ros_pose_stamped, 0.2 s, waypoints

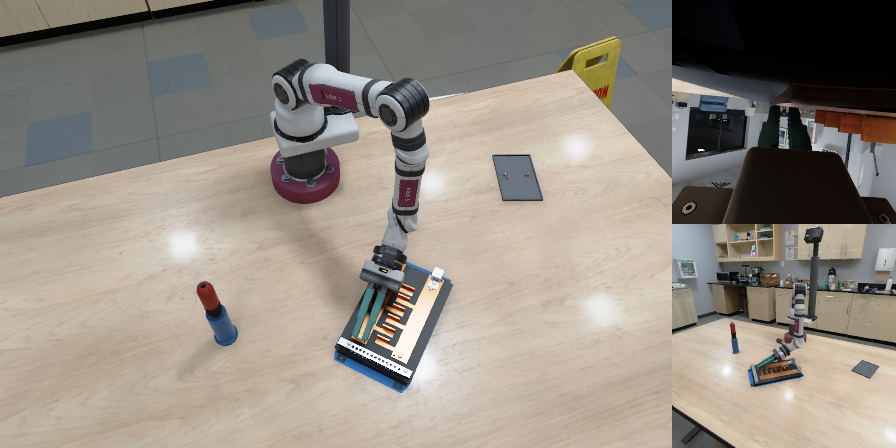R 449 -4 32, 70 -59 -39, 64 77 -2, 8. Camera 839 -153 972, -57 15 -81, 29 96 -2
pose: {position: {x: 0.4494, y: -0.0038, z: 0.0322}, orientation: {x: 0.277, y: 0.787, z: -0.196, w: 0.515}}
gripper: {position: 0.0082}

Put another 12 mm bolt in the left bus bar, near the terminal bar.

pose: {position: {x: 0.4494, y: -0.0038, z: 0.0313}, orientation: {x: 0.276, y: 0.789, z: -0.196, w: 0.513}}
gripper: {position: 0.0222}
